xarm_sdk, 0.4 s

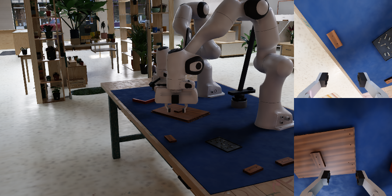R 488 -111 126, 0 1 -100, 30 -96 -1, 50. L 619 387 169, -1 0 -100, -87 50 0, 57. Camera 1181 1678 610, -30 -92 -26, -95 32 -3
right.set_servo_cartesian([487.8, -110.7, 126.2, -179.6, 0.0, 17.2])
right.set_gripper_position(533)
left.set_servo_cartesian([618.9, 387.4, 168.7, 179.8, -0.3, -119.7])
left.set_gripper_position(608)

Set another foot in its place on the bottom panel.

right.set_servo_cartesian([532.8, -183.0, 170.3, -180.0, 0.0, 11.0])
left.set_servo_cartesian([632.2, 357.1, 92.8, 180.0, -0.2, -96.6])
left.set_gripper_position(640)
